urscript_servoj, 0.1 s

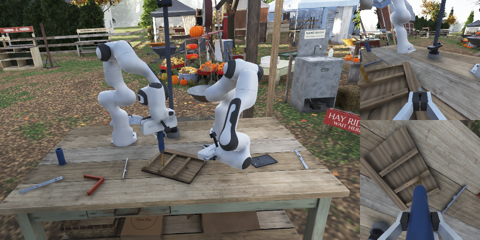R joints -3 1 41 135 -1 44 8, 456 -50 226, 1 1 -100, 50 -86 0, 32. L joints -20 41 22 117 35 98 25, 423 196 123, -76 -64 -6, -64 77 0, 2. Camera 1645 69 798, -93 -1 -38, 1 100 -5
servoj([-0.0559, 0.0135, 0.7202, 2.3584, -0.0128, 0.7617, 0.1480]) # right
rq_move(154) # right
servoj([-0.3462, 0.7142, 0.3849, 2.0495, 0.6126, 1.7078, 0.4388]) # left
rq_move(250) # left

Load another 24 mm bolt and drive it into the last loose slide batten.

servoj([-0.0556, 0.0101, 0.7197, 2.3567, -0.0085, 0.7665, 0.1462]) # right
rq_move(254) # right
rq_move(255) # left
